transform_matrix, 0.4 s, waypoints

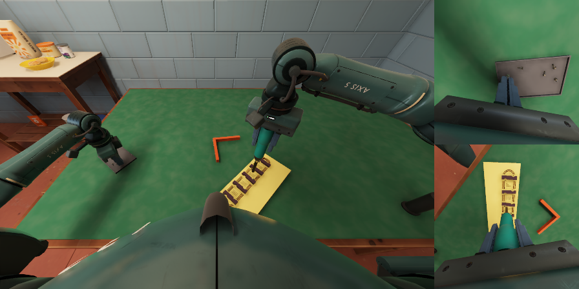R 380 -128 218, 0 0 -100, 50 86 0, 35. L 458 402 26, 0 -1 -100, 81 59 0, 2. Base. Head 0 48. Camera 109 0 517, 67 0 -74, 0 -100 0
right matrix: -0.864 0.504 0.003 0.380 0.504 0.864 0.000 -0.128 -0.003 0.002 -1.000 0.218; gripper: 0.035
left matrix: -0.587 0.809 0.003 0.458 0.809 0.587 -0.005 0.402 -0.006 -0.001 -1.000 0.026; gripper: 0.002
base: 0.000 0.000 0.000
head: -0.001 0.836

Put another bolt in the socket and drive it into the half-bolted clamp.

right matrix: -0.861 0.508 -0.003 0.382 0.508 0.861 0.005 -0.061 0.005 0.003 -1.000 0.239; gripper: 0.001
left matrix: -0.261 0.965 0.004 0.451 0.955 0.259 -0.145 0.371 -0.142 -0.034 -0.989 0.048; gripper: 0.003
head: -0.004 0.835
